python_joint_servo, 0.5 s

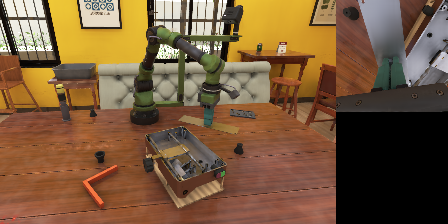R joints -20 29 16 83 -31 82 138, 400 244 176, -1 0 -100, 82 -57 -1, 7. Camera 1075 -6 535, -90 12 -42, 13 99 1
arm.servo_j([-0.355, 0.498, 0.271, 1.445, -0.542, 1.438, 2.405])
arm.gripper.move(0.007)

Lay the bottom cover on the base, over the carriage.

arm.servo_j([-0.318, 0.741, 0.099, 1.086, -0.530, 1.566, 2.672])
arm.gripper.move(0.000)
